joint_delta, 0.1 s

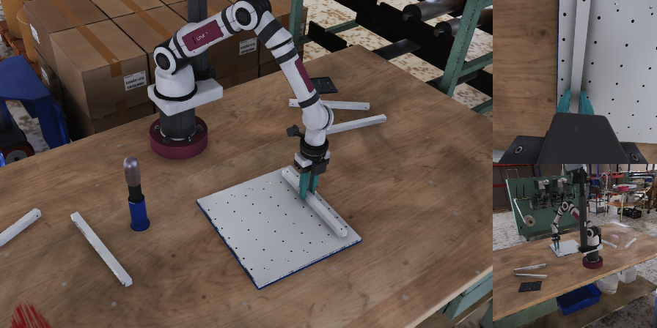R joints -22 46 97 -11 42 16, 398 160 26, 0 0 -100, -9 -100 0, 17. Camera 1101 -553 968, -61 45 -65, 57 82 3

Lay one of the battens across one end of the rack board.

R500501500500497501514
